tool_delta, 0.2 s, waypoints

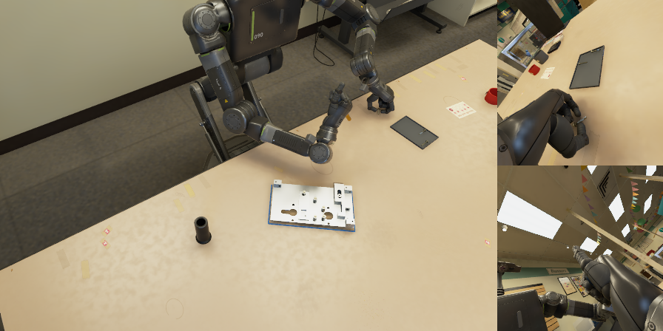R 261 800 1002, -23 -40 89, 80 -60 -6, 0, tips 67 94 79, 22 36 73, 5 31 69, -11 27 64, -28 39 74. L 506 1057 1153, 0 100 0, -97 0 26, 5, tips 17 -33 106, 18 -61 108, 7 -43 74, -9 -41 66, -22 -39 59. Base. Camera 1057, 0 77 64, 100 0 0

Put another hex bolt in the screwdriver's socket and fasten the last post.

R500500501500500500500t498501501i500500495m500502494r500502495l500500497 L500500504500500500501t500500500i500501500m500500500r500500500l500500500 B500500500
